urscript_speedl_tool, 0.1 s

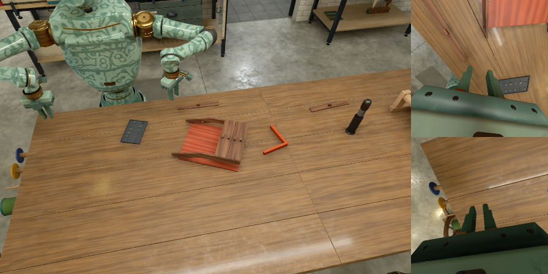R -695 906 881, 1 100 -1, 99 -1 17, 17. L -150 921 1034, 0 100 0, -53 0 -85, 32. Base. Camera 1068, 0 77 64, 100 0 0

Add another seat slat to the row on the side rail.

speedl(in_tool([0.000, 0.000, 0.000, 0.00, 0.00, 0.00]), a=5) # right
rq_move(216) # right
speedl(in_tool([0.062, -0.183, 0.051, 0.00, -0.01, 1.19]), a=5) # left
rq_move(182) # left
set_base([0.000, 0.000, 0.00])
